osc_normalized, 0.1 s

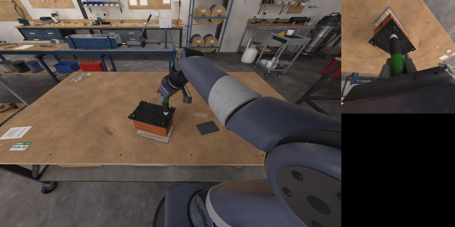R 437 184 371, 31 38 -87, -76 64 0, 35. Base. Head 0 45. Camera 20 153 698, 70 0 -71, 0 -100 0

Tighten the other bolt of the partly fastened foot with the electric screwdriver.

[0.000, 0.000, 0.000, 0.000, 0.000, 0.000, 0.99, 0.000, 0.000, 0.000, 0.000, 0.000]
